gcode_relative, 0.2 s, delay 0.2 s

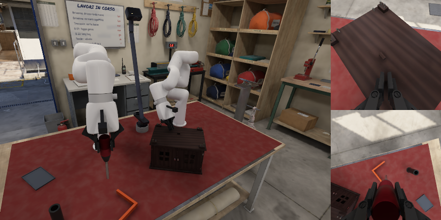R 580 -434 382, 25 -8 -96, -26 -97 2, 36. L 348 21 208, 58 10 -81, 17 -98 0, 7. Camera 1110 -556 762, -74 52 -42, 55 83 5

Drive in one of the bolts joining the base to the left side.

T1 G91 G1 X5.3 Y44.6 Z0.0 A0.0 B0.2 C4.0 S26.7
T2 G91 G1 X0.0 Y-0.1 Z0.0 A0.0 B0.0 C0.0 S8.5
